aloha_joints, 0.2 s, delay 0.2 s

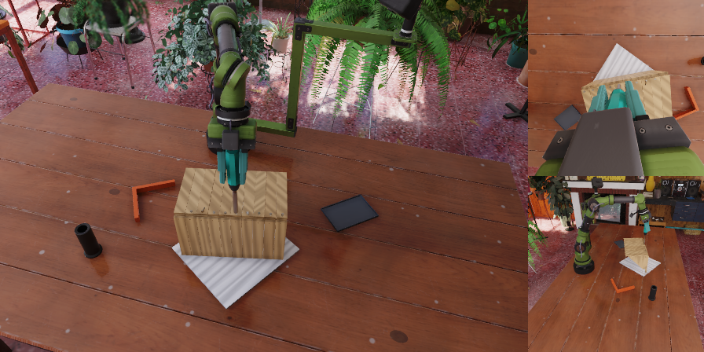R joints -18 18 5 74 -29 82 -12, 474 176 314, 32 8 -94, 21 -98 -1, 32. Camera 1028 377 887, -70 -17 -70, -25 97 2
[-0.318, 0.317, 0.085, 1.285, -0.502, 1.427, -0.206, 0.34]

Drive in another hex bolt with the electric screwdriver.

[-0.322, 0.312, 0.086, 1.299, -0.500, 1.416, -0.196, 0.00]
